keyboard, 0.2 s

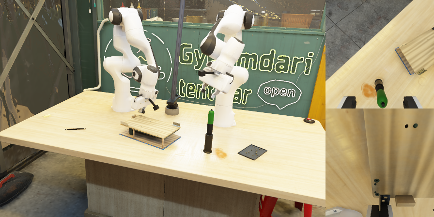R -109 607 1619, -21 97 14, -56 0 -83, 1. L 231 382 1283, -45 88 -16, -44 -7 89, 64. Camera 717, 1 34 94, 100 -3 0

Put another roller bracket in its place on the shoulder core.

R> d2 f4 w2 z3
